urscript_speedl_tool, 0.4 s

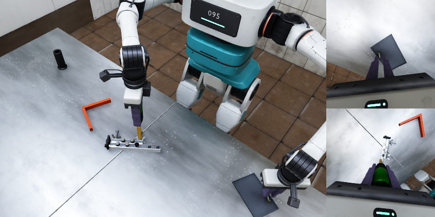R -78 742 589, 0 100 0, 8 0 100, 36. L 372 921 403, 0 99 13, -100 0 3, 16. Base. Camera 1723, 1 76 65, 100 -1 0

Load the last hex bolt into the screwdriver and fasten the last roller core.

speedl(in_tool([0.000, -0.001, 0.000, 0.00, 0.00, 0.00]), a=5) # right
rq_move(255) # right
speedl(in_tool([0.000, -0.006, 0.026, 0.35, 0.05, -0.08]), a=5) # left
rq_move(223) # left
set_base([0.000, 0.000, 0.000])
